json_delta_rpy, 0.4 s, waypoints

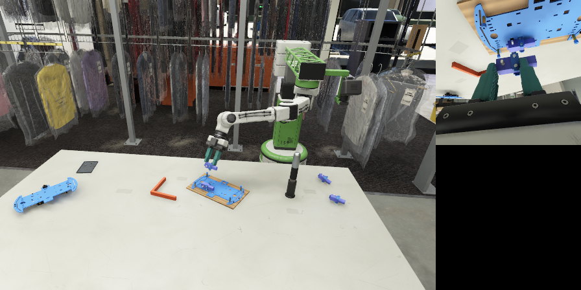R 874 -530 122, 50 -28 -82, 49 87 0, 37. Base. Camera 2006 -404 810, -88 -7 -46, -9 100 2

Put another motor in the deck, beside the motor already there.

{"arm": {"position": {"x": 1.5, "y": 14.0, "z": -29.1}, "rotation": {"roll": 0.0, "pitch": 0.0, "yaw": 0.5}, "grip": 0.27}}
